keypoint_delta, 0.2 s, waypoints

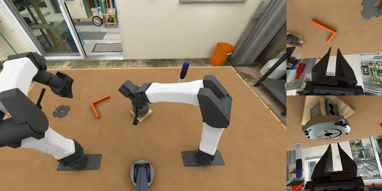R -22 557 438, 1 66 75, -100 1 0, 20. L -394 473 412, 30 87 39, -79 0 61, 20. Camera 1403, 0 75 66, 100 0 0

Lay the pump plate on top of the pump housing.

R494493500506500499496501499 L500501500501499500501499500
